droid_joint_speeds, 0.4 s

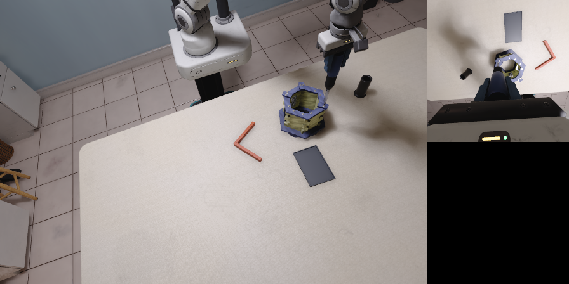R joints -34 31 78 3 71 32, 550 348 339, -2 5 -100, 2 -100 -5, 34. Torso joints 515. Base. Camera 1062 -42 937, -53 -2 -85, 23 96 -17

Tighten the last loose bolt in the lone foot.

[-0.10, -0.05, 0.08, -0.17, -0.09, 0.16, 0.82, 0.000, 0.000, 0.000, 0.000]
